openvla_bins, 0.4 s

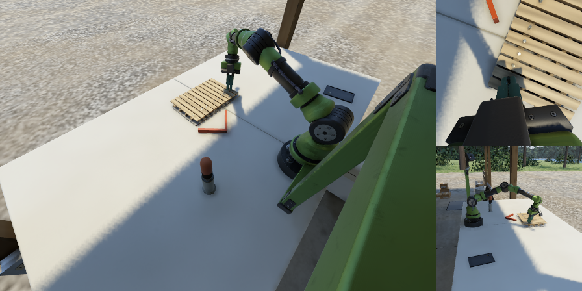R 59 -310 834, -6 83 56, -98 -15 12, 6. Camera 1297, 0 -59 -80

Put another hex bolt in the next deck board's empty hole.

128 130 129 128 128 128 1
